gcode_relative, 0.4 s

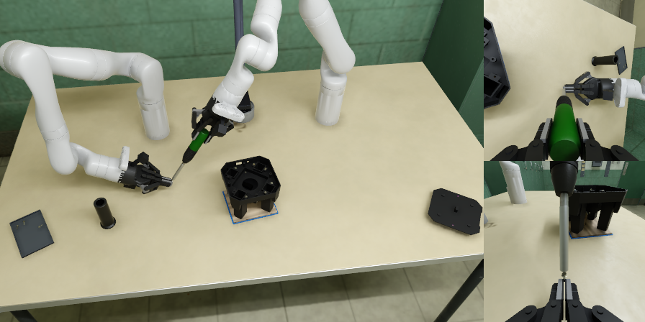R 359 -295 53, 1 88 -47, 100 -1 0, 2. L 360 -157 248, 0 -51 -86, 0 -86 51, 31. Camera 1292 -143 1121, -68 7 -73, 12 99 -1

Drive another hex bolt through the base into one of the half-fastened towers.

T1 G91 G1 X0.0 Y0.0 Z0.0 A0.0 B0.0 C0.0 S0.0
T2 G91 G1 X1.1 Y-0.6 Z-2.2 A0.0 B0.0 C0.0 S20.9
